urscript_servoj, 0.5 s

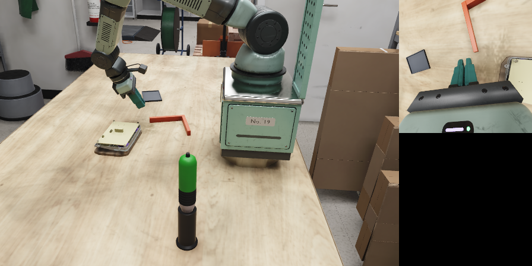R joints -11 62 -29 100 6 44 -21, 394 -181 70, -39 -30 -87, -18 95 -25, 6. Camera 110 936 563, 5 -88 -47, -100 -7 3
servoj([-0.1951, 1.0772, -0.5056, 1.7444, 0.1126, 0.7665, -0.3718])
rq_move(238)

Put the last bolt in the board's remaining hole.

servoj([-0.5862, 1.2156, -0.4894, 1.6115, -0.1326, 1.1152, -0.3762])
rq_move(255)
